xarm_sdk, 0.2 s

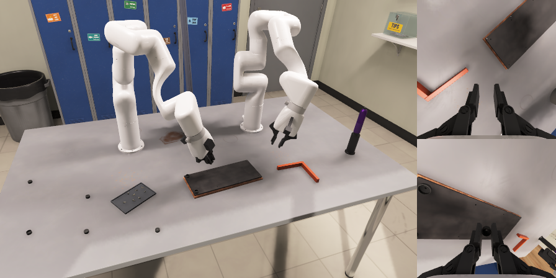R 391 -37 102, -12 40 -91, -56 73 39, 16. L 406 277 138, 1 -38 -93, -57 -76 31, 26. Camera 1318 -363 816, -80 28 -54, 32 95 2
right.set_servo_cartesian([391.5, -36.5, 101.6, 156.7, 7.9, -146.2])
right.set_gripper_position(149)
left.set_servo_cartesian([406.5, 277.1, 138.0, 161.5, -12.7, -32.5])
left.set_gripper_position(246)

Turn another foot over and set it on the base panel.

right.set_servo_cartesian([387.6, -36.2, 93.7, 164.1, 1.7, -144.9])
right.set_gripper_position(93)
left.set_servo_cartesian([402.5, 305.0, 133.9, 169.9, -6.9, -34.4])
